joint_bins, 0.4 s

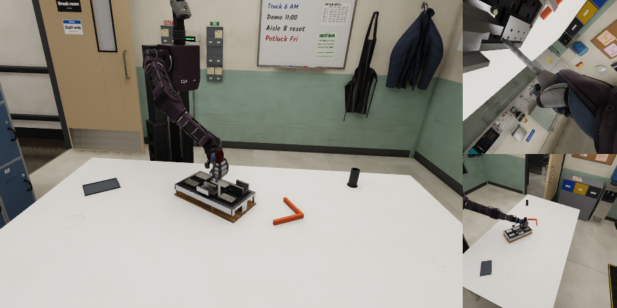R joints 67 20 -118 56 -5 -68 37, 663 -259 175, 41 -91 -11, 89 42 -16, 0, tips 30 53 87, 16 29 60, 5 27 60, -7 24 57, -18 24 54. Torso joints 776. Base. Camera 1384 -800 671, -69 60 -41, 65 76 2

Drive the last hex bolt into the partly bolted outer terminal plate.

125 125 128 120 127 131 130 0 128 128 128 128 128 128 128 128 128 128 128 128 128 128 128 128 128 128 128
